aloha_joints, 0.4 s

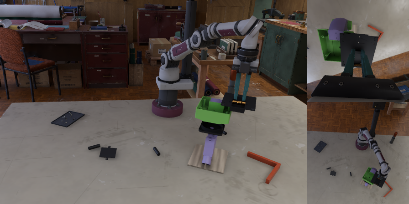R joints -18 53 24 -46 128 0, 501 159 292, 0 0 -100, 47 88 0, 17. Camera 1390 -289 674, -91 14 -40, 14 99 3
[-0.308, 0.928, 0.426, -0.801, 2.240, -0.002, 0.21]

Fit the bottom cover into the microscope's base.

[-0.300, 0.877, 0.525, -0.755, 2.161, 0.036, 0.12]
